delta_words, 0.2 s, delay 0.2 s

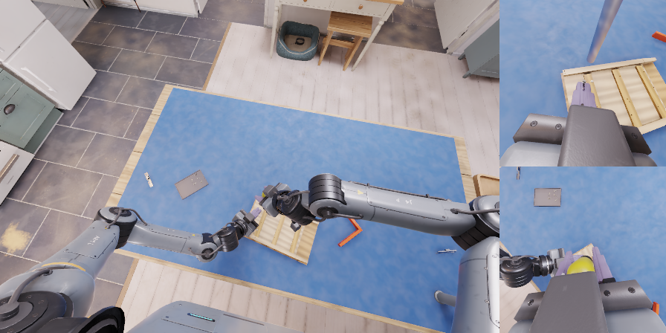R 48 651 148, -36 86 35, 70 0 71, 36. L 34 856 116, 54 64 54, 71 -1 -70, 2. Base. Camera 931, 0 93 36, 100 0 0

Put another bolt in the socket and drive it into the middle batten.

R left 18 up 47 away 10 tipaway 0 close 36 L left 1 up 36 away 23 tipaway 20 tipright 19 close 2 B500500500
